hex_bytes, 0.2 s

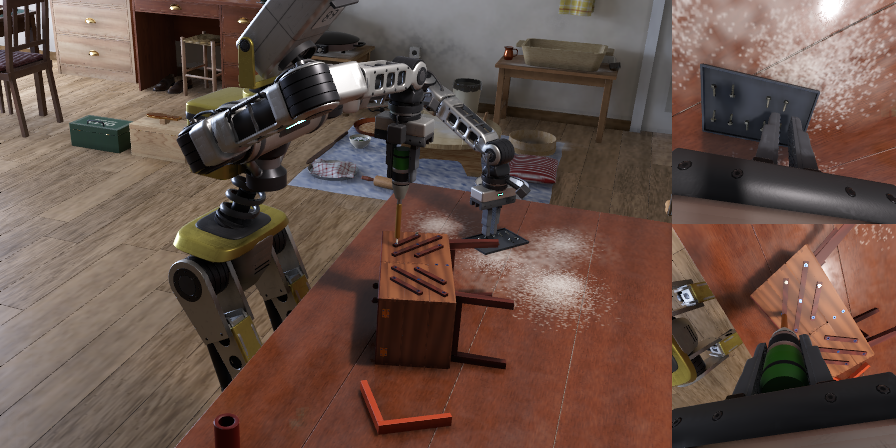R 148 572 1517, 0 100 0, 86 0 -51, 37. L 411 837 1827, 0 100 0, -86 0 -51, 12. Base. Camera 885, 1 41 91, 100 -2 0

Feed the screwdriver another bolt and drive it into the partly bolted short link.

8117EC808800800800FFF800800800800800800E51800800800
